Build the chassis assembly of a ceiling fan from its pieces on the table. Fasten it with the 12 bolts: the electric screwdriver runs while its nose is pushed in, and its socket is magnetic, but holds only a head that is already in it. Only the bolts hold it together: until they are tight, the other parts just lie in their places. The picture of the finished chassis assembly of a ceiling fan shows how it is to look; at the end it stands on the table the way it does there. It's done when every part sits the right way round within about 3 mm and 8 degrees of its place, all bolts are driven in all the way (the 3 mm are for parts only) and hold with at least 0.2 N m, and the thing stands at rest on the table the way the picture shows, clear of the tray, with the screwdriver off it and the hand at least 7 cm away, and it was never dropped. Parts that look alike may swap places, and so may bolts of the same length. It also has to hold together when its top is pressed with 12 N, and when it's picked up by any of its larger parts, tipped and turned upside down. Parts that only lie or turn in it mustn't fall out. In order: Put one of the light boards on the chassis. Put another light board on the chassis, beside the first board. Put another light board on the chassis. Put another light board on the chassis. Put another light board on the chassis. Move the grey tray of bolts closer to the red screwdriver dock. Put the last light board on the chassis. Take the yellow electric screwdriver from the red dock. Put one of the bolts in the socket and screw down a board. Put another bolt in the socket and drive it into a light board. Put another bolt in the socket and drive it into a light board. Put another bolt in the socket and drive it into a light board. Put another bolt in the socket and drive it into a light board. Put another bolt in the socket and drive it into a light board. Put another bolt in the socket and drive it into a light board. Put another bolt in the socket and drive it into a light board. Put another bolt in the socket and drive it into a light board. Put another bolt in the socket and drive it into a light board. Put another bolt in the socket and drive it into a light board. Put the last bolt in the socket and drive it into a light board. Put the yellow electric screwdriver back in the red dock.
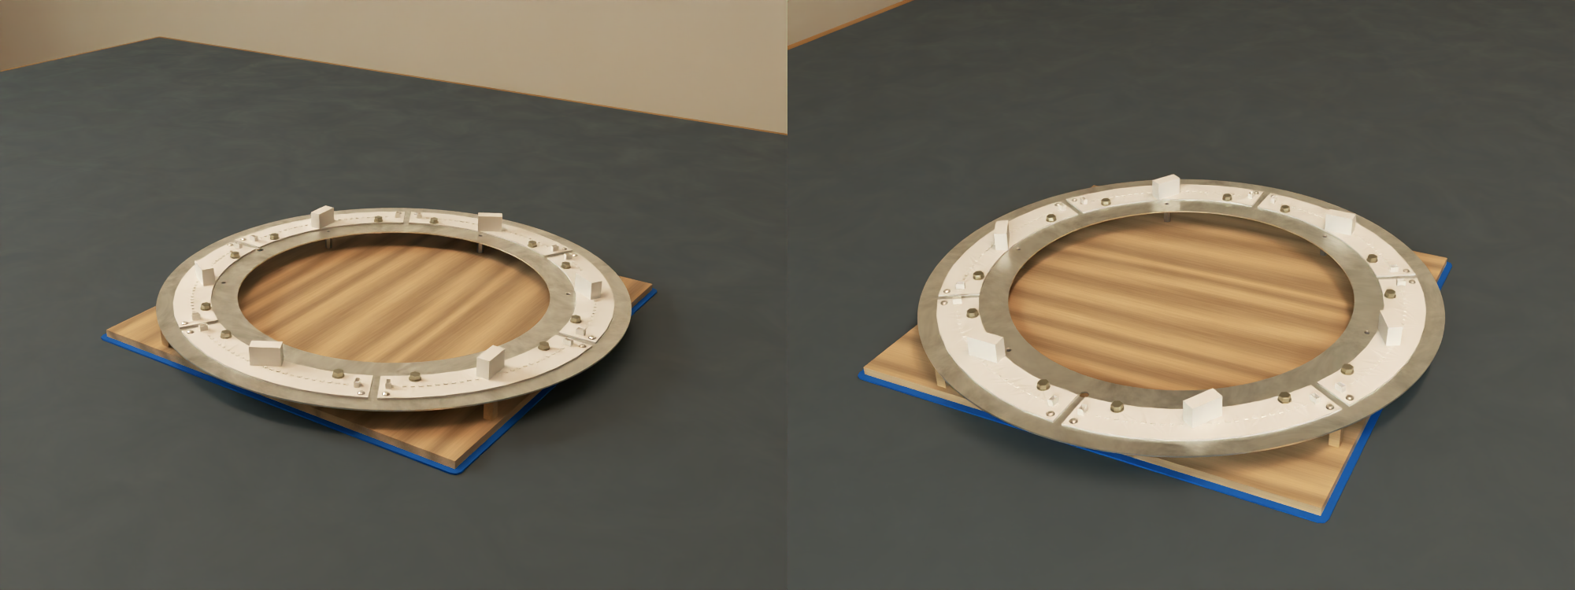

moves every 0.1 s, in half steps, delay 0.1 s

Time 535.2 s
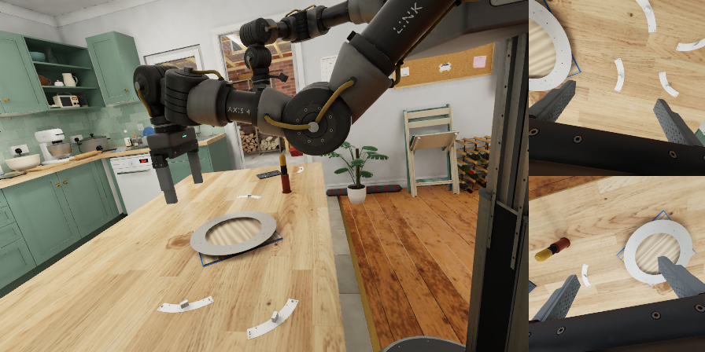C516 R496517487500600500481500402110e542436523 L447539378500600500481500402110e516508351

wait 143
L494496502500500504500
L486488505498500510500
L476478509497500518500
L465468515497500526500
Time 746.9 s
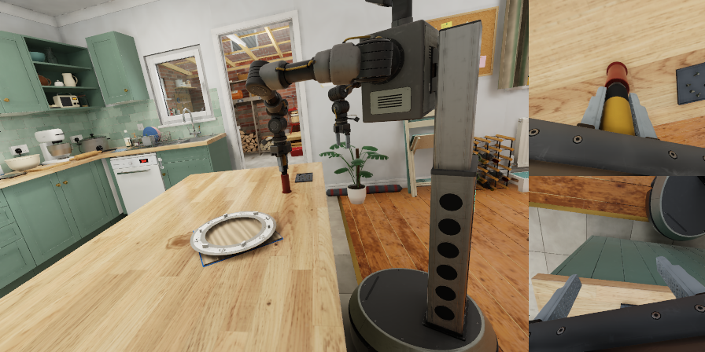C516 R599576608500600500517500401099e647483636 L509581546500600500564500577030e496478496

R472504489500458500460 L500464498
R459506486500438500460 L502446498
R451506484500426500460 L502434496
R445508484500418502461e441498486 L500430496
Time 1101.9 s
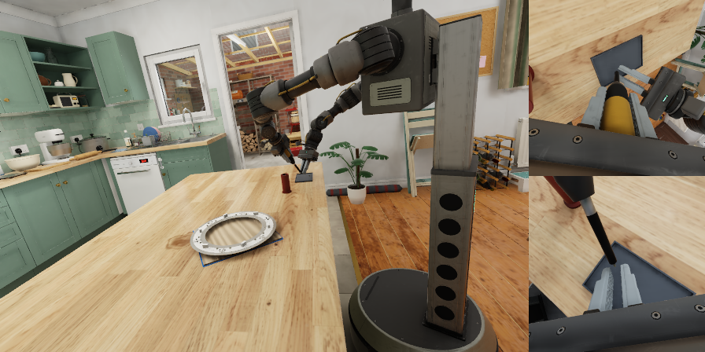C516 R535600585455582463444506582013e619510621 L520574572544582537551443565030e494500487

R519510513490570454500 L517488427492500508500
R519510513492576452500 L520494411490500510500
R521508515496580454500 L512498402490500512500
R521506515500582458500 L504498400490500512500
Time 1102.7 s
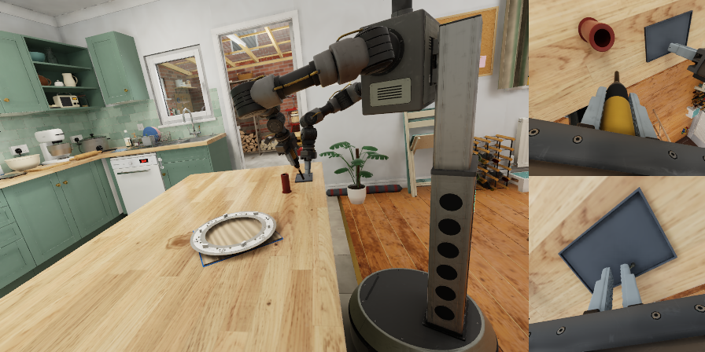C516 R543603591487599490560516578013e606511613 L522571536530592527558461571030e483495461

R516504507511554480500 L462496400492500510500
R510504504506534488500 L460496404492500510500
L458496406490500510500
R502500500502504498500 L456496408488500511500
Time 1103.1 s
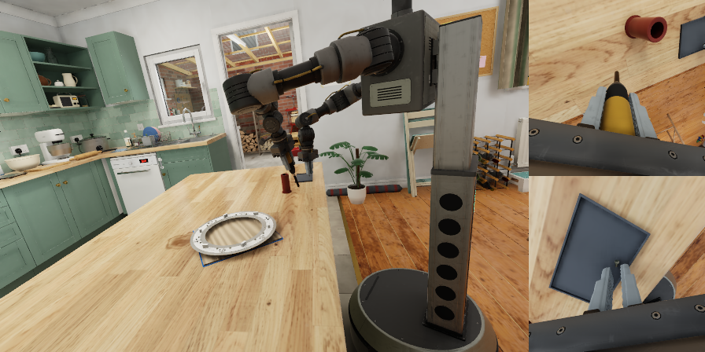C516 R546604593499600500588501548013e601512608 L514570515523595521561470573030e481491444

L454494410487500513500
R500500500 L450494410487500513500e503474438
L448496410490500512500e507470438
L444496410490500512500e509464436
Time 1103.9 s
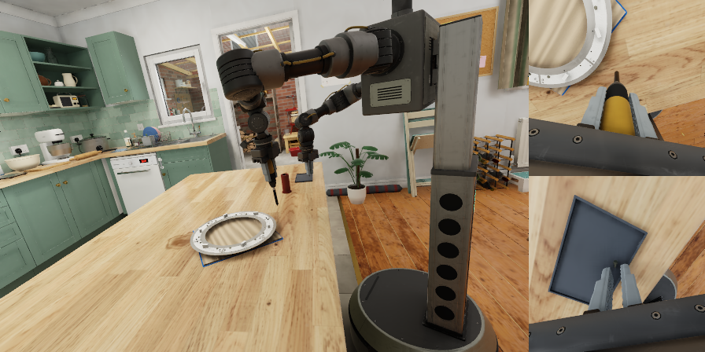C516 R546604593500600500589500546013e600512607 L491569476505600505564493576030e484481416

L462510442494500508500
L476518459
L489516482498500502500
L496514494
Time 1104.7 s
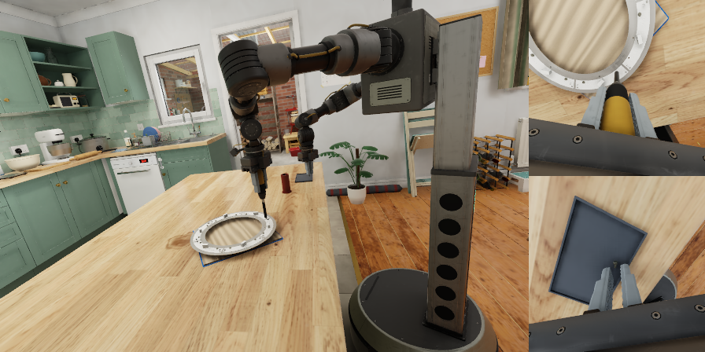C516 R547604593500600500589500546013e600512607 L482573462500600500564500576030e487479407

hold
hold
hold
hold
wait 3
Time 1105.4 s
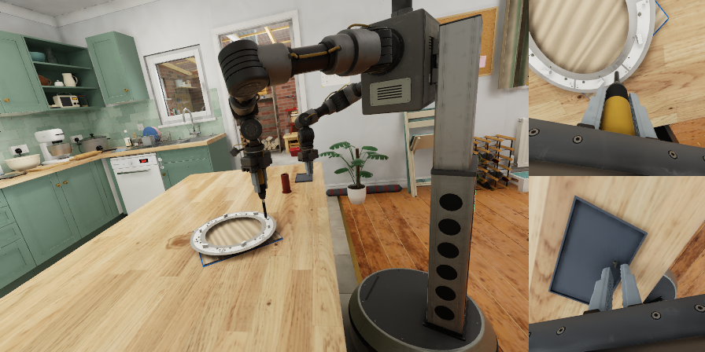C516 R546604593500600500589500546013e600512607 L482573462500600500564500576030e487479407

hold
hold
hold
hold
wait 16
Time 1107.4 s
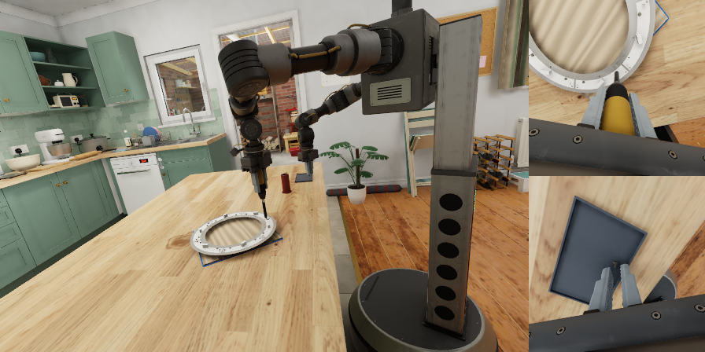C516 R546604593500600500589500546013e600512607 L482573462500600500564500576030e487479407

hold
hold
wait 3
R500502502 L500502498
R498502506 L500506498498500502500
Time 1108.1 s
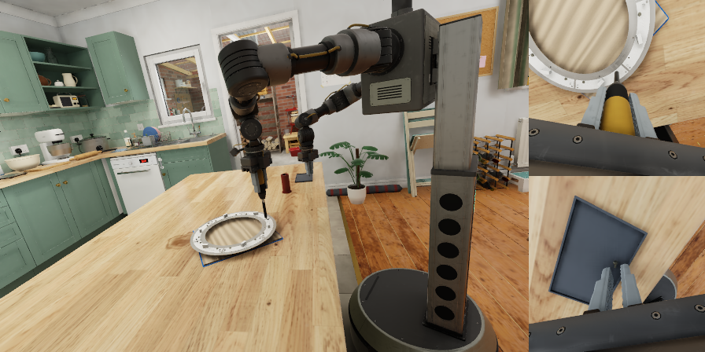C516 R546604593500600500589500546013e600512607 L482573462500600500564500576030e487479407

R496504512 L502506500
R493506514 L502504500500500500500
R494510512 L502502500
R496510508 L502502500
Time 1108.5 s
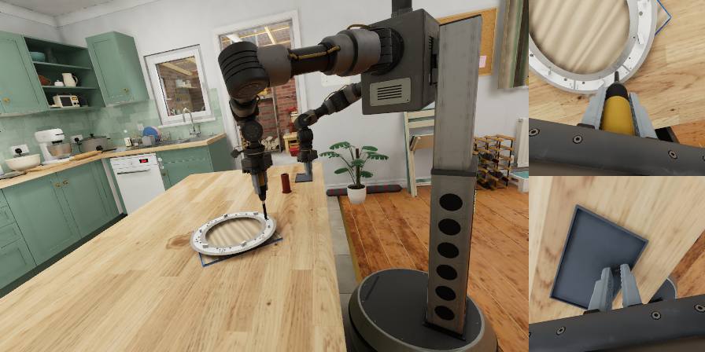C516 R545606596500600500589499546013e599512606 L483575462500600500564501576030e486480408

R500510504
R500508500 L500500498
R500504500 L500500500
R500502500 L502500502
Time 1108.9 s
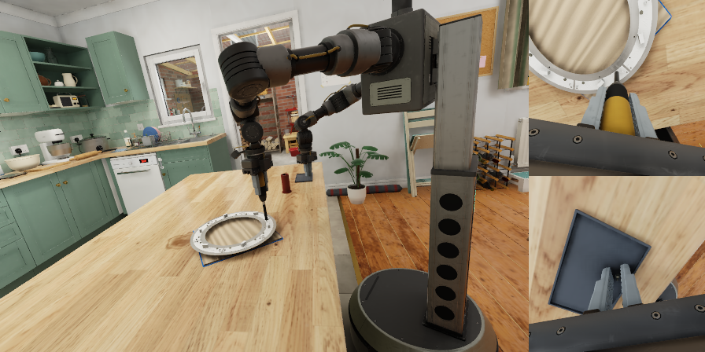C516 R545608596500600500589499546013e599513605 L483575462500600500564500576030e486480408

L500498502
hold
hold
L500498502
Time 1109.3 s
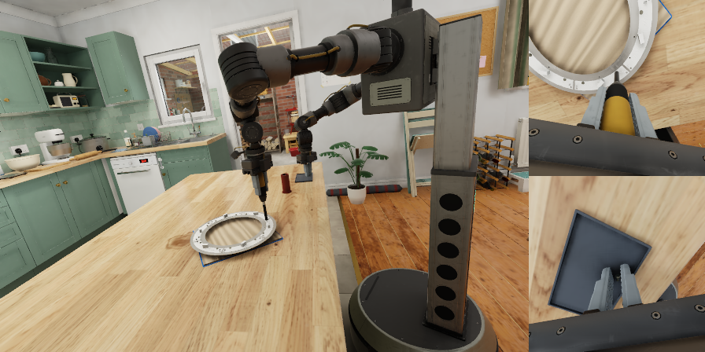C516 R545608596500600500589499546013e599513605 L483575462500600499564500576030e486480408

R500500500500500500487
L500500500
hold
hold
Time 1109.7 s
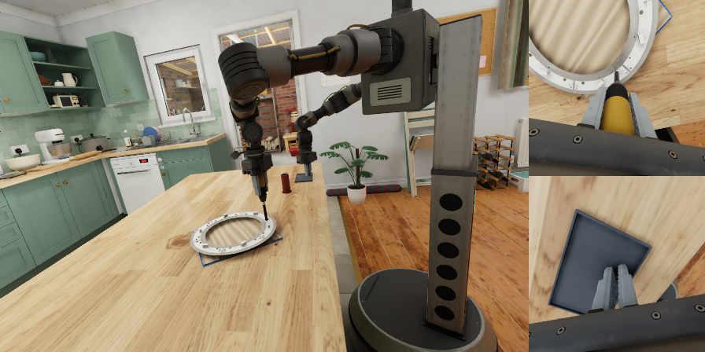C516 R545608596500600500589499546006e599513605 L483576462500600499564501576030e486480408

hold
hold
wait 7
R500498500
R500496500 L500502500
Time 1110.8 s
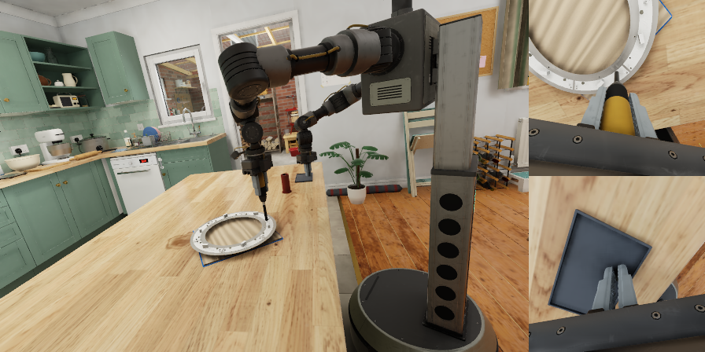C516 R545608596500600501589499546006e599513605 L483576462500600499564500576030e486480408

R498492500 L500506500
R492490504 L500508500
R486490505 L500510500
R482496507
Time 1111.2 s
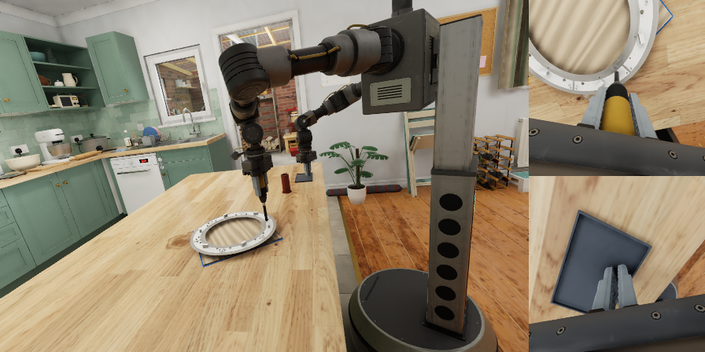C516 R544607597500600500589500546006e598512605 L483576462500600499564501576030e486481408

R484504507
R490508504 L500506500
R496510502
R498508502
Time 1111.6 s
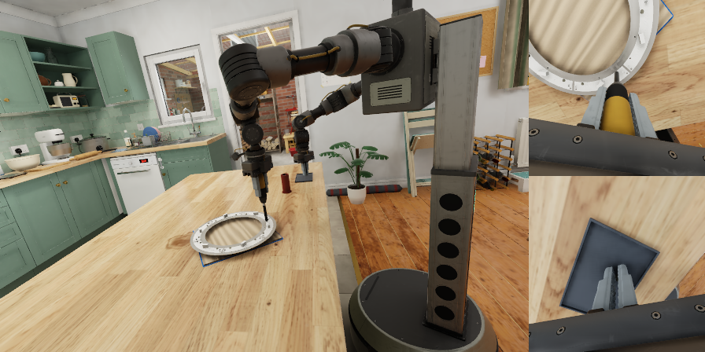C516 R541607598500600500589499546006e595512602 L483577462500600499564500576030e486481408

R500506500 L500508500
hold
R500500500500500500514
R500500502500500500507
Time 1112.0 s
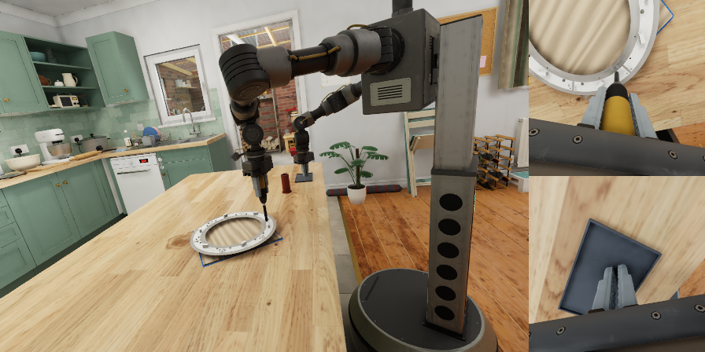C516 R541608598500600501589500546006e595513602 L483577462500600499564501576030e486481408

hold
hold
hold
hold
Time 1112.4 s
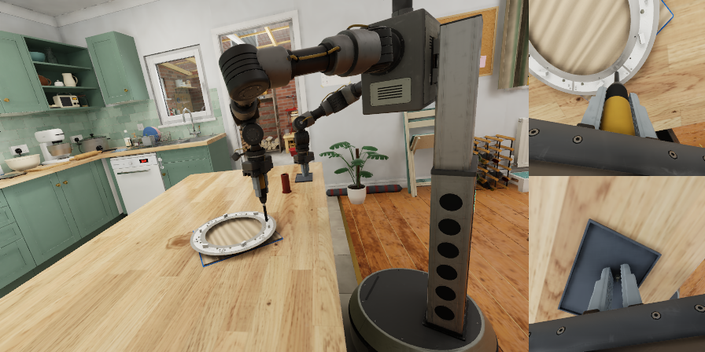C516 R541608598500600500589500546013e595513602 L483577462500600499564501576030e486481408

R498498500
R500492498 L500506502
R502486490498502500496 L500508502
R509486478492508498500
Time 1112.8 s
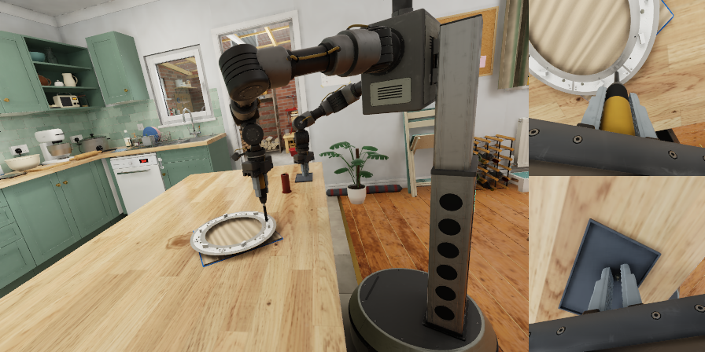C516 R541607598500600501589500546013e595512602 L483577462500600499564501576030e486481409

R511490472490512496500
R507494482494508496500 L500506500
R502498494
hold
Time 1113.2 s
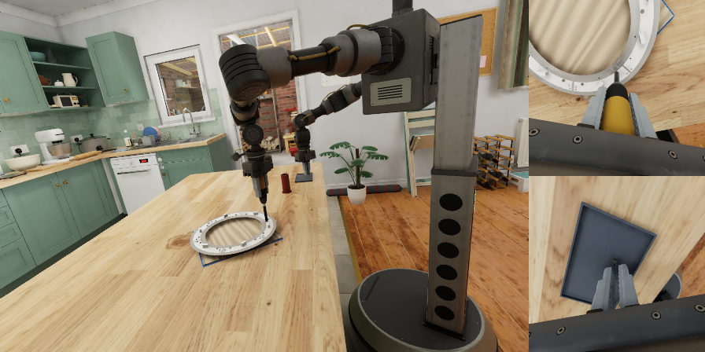C516 R543605593502600496591500541008e596512603 L483577462500600499564501576030e486481409

L500508500
hold
hold
hold
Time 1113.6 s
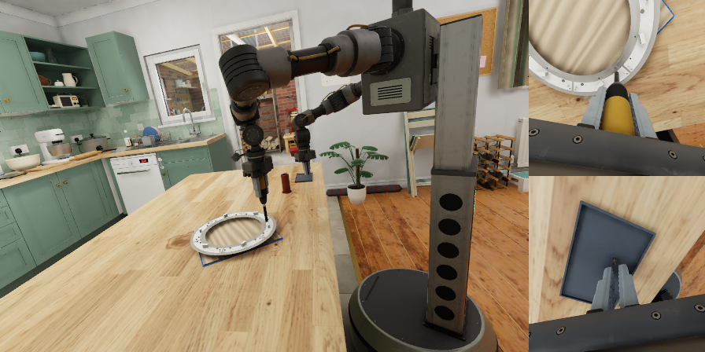C516 R543605593502600496591500541008e596512603 L483578462500600499564501576030e486482409

hold
L500508500
L500508502
hold
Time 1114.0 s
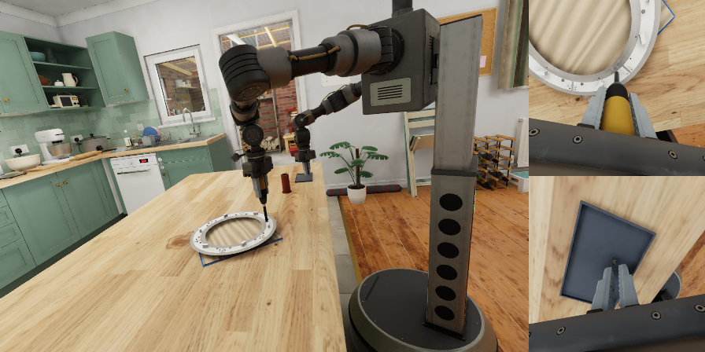C516 R543605593502600496591500541008e596512603 L483578462500600499564501577030e486482408

hold
hold
L500508500
hold
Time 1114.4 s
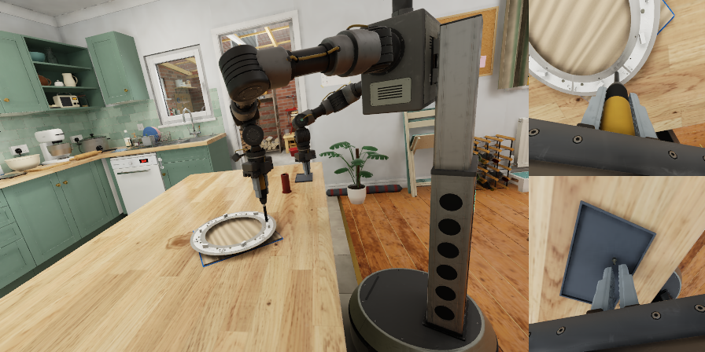C516 R543605593502600496591500541008e596512603 L483578462500600499564501577030e486482409

hold
hold
hold
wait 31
R498504500500506500500 L498504500
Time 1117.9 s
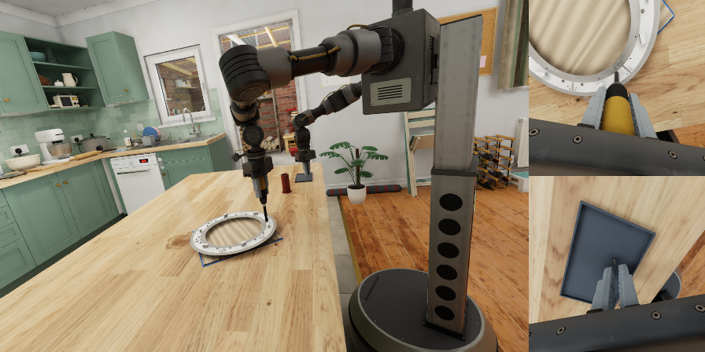C516 R543605593502600496591500541008e596512603 L483578462500600499564501576030e486482409

R496510498500512500500 L498498500
R496512498500512500500 L498486502
R498514498500510500500 L500470506
R502512500 L503456526504500498500
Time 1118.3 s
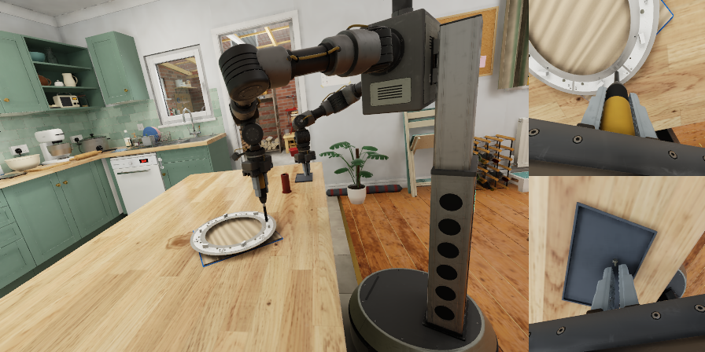C516 R543606593502600495594500535008e596513603 L483576462500600499565501576030e486481408

L510450546506500494500
R502502502 L513458571508500490500e484478545
R500502502500500500503e500502502 L514468591510500488500
R498502500500500500503 L516474603511500486500e481490569
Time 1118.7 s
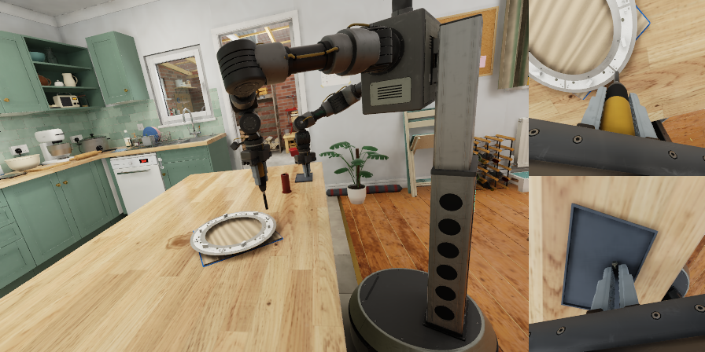C516 R543608593502600495595500532008e596514601 L484567471504600504564495576030e485477413

R502502500500500500503 L514472605511500484500
R500502502500500500497 L512466609513500487500
L514470603513500487500
L516468603513500487500
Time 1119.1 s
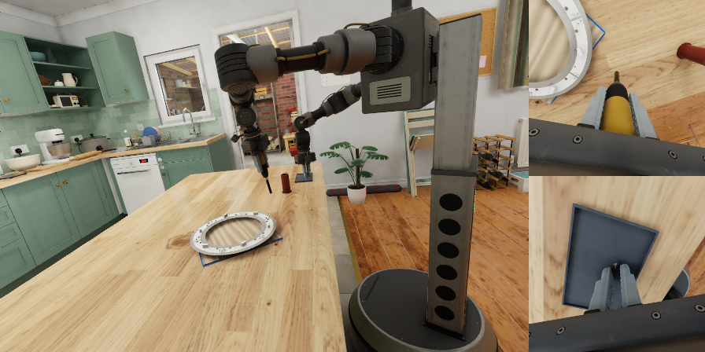C516 R542608593502600495595500532011e596514602 L487561494514598512563482576030e481475428

R502502504 L518470603513500487500
R500502504 L516470601513500487500e499494568
Re500504506 L514468599513500487500
R500502502e503510512 L516474601513500487500
